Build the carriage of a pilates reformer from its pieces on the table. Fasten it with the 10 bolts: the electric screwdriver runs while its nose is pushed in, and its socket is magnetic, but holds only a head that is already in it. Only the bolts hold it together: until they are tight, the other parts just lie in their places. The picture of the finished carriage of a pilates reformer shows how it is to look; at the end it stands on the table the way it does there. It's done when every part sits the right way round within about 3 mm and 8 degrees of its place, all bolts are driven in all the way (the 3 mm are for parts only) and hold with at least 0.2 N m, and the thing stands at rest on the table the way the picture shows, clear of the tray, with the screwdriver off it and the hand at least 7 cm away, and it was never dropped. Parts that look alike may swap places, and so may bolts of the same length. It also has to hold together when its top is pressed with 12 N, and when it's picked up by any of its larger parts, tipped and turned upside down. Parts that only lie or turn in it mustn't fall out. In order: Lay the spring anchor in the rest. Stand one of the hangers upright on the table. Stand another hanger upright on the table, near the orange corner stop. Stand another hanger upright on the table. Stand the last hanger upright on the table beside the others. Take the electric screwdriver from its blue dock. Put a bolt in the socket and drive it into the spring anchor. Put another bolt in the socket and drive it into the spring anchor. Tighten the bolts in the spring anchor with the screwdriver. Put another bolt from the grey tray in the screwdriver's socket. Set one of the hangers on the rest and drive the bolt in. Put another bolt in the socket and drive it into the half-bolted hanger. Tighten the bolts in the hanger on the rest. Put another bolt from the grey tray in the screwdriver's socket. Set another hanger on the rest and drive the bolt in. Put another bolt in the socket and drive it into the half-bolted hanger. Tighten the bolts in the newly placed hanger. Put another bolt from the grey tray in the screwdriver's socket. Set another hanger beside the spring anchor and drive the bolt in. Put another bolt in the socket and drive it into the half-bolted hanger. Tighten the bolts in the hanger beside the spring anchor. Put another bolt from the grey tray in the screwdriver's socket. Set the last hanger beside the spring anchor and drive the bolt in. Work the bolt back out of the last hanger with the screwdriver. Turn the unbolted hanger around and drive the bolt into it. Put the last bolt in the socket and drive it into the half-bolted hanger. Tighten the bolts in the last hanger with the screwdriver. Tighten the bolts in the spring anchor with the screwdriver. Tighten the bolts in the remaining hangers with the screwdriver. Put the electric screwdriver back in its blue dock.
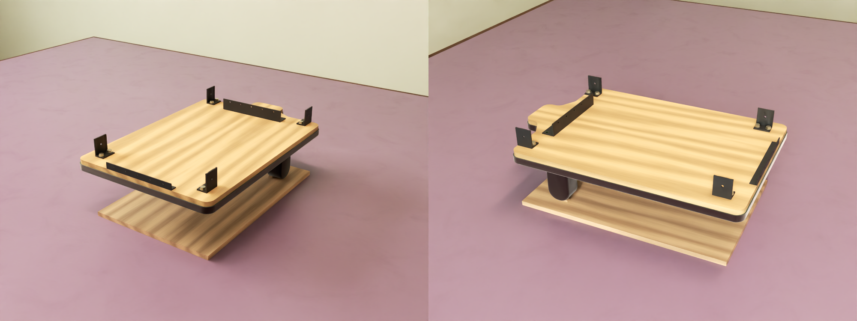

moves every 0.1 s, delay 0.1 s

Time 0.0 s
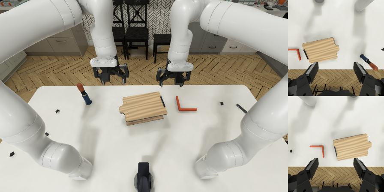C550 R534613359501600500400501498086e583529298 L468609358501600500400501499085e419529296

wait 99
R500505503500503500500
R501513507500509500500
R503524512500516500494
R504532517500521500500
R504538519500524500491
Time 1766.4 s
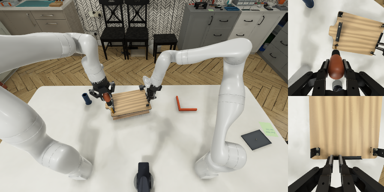C550 R510679392476597493473500596014e601579375 L449642364505600502590495543034e421529295

hold
hold
hold
hold
hold
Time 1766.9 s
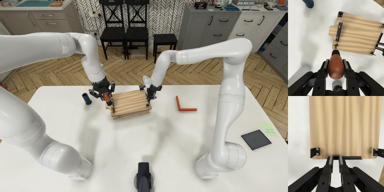C550 R510679392476597493473500596014e601579375 L449642364505600502590495543034e421529295

hold
hold
hold
hold
hold
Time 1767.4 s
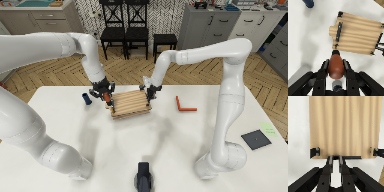C550 R510679392476597493473500596014e601579375 L449642364505600502590495543034e421529295

hold
hold
hold
hold
hold
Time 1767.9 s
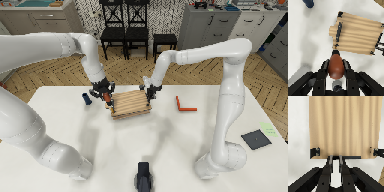C550 R510679392476597493473500596014e601579375 L449642364505600502590494543034e421529295

hold
hold
hold
hold
hold
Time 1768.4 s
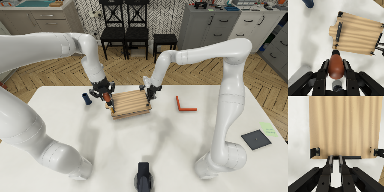C550 R510679392476597493473500596014e601579375 L449642364505600502590494543034e420529295

hold
hold
hold
hold
hold
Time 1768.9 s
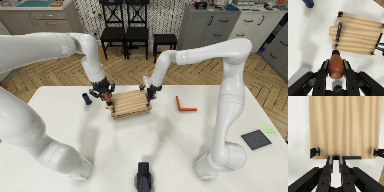C550 R510680392476597493473500596014e601579375 L449642364505600502590494543034e421529295

hold
hold
hold
hold
hold
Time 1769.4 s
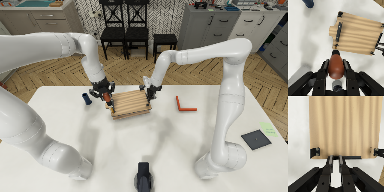C550 R510680392476597493473500596014e601579375 L449642364505600502590494543034e421529295

hold
hold
hold
hold
R500501500
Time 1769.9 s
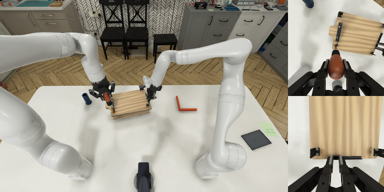C550 R510679392476597493473500596014e601579375 L449642364505600502590494543034e421529295

hold
hold
hold
hold
hold
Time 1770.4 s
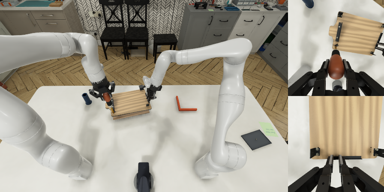C550 R510679392476597493473500596014e601579375 L449642364505600502590494543034e421529295

hold
hold
hold
hold
hold
